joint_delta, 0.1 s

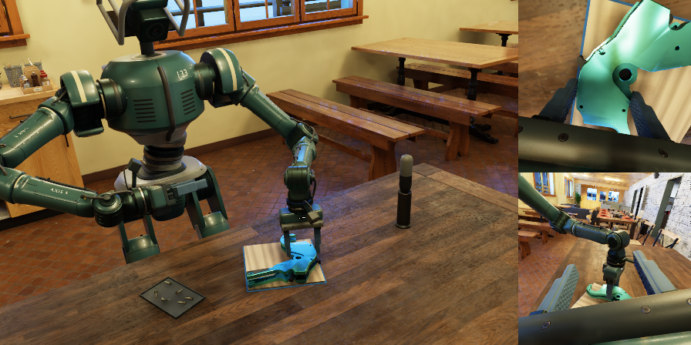R joints 68 56 -93 106 3 39 44, 412 -45 287, 0 100 0, 94 0 34, 73. L joints 37 34 -49 90 48 -89 14, 477 209 40, 7 -2 -100, -42 -91 -1, 68. Torso joints 432. Base. Camera 1382 -381 740, -81 43 -39, 49 87 -7

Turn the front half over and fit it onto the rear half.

R500499500499500500501500 L502496499492497502500490 B500500500
